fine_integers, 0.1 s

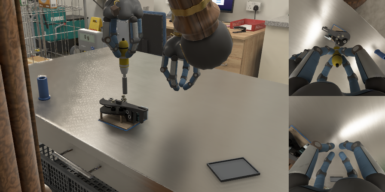R 665 -345 107, -1 0 -100, -34 -94 0, 28, tips 0 -24 179, 23 0 179, 0 23 179, -24 0 179. L 565 -161 244, 0 -1 -100, -72 70 -1, 24, tips 0 21 178, 21 -3 178, -4 -22 178, -23 3 178. Base. Camera -404 -375 488, 92 14 -37, 15 -99 1
66460,-34480,10742,30937,-5354,-114,2762,0,-2373,17918,2313,-26,17880,8,2349,17855,-2395,-25,17857,56495,-16130,24431,-12184,28952,-111,2424,0,2142,17778,2080,-314,17752,-423,-2242,17762,-2296,277,17812,0,0,0

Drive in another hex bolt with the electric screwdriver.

66437,-34454,10771,30936,-5355,-116,2742,0,-2396,17892,2385,-15,17868,6,2338,17870,-2410,-11,17843,56279,-16090,24045,-10268,29698,-93,896,0,-98,16436,-1017,-9,15658,-14,891,15722,1034,12,15716,1,-6,0
